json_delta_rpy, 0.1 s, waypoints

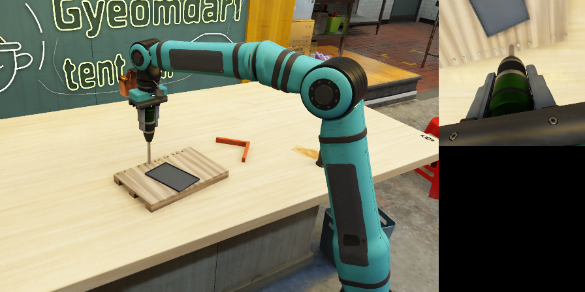R 771 241 173, 2 0 -100, -11 99 0, 38. Base. Camera -257 784 725, 68 -56 -47, -60 -80 7

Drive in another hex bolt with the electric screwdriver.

{"arm": {"position": {"x": 0.7, "y": 0.2, "z": -5.4}, "rotation": {"roll": -0.2, "pitch": 0.4, "yaw": 0.0}, "grip": 0.20}, "base": {"forward": -0.1, "left": -1.1, "turn_left": 0.0}}
